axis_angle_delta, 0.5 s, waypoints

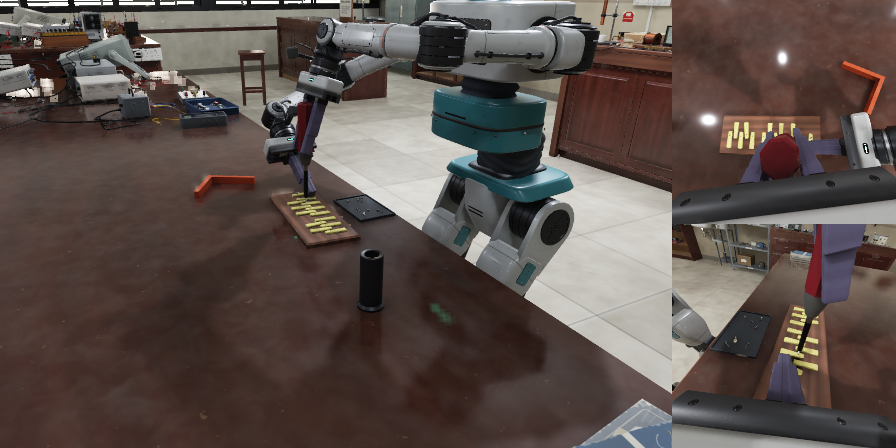R 493 -101 35, -4 81 -58, 100 6 0, 0. L 526 -66 161, 34 3 -94, 8 -100 0, 33. Base. Camera 973 1037 489, -40 -82 -40, -90 44 0

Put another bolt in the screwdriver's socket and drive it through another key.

right position: -0.1 -0.1 -0.1; rotation: -0.63 -0.52 -0.58 0.1; gripper: 0.0
left position: 0.0 -0.1 -0.4; gripper: 0.0
base: 0.0 0.0 0.0
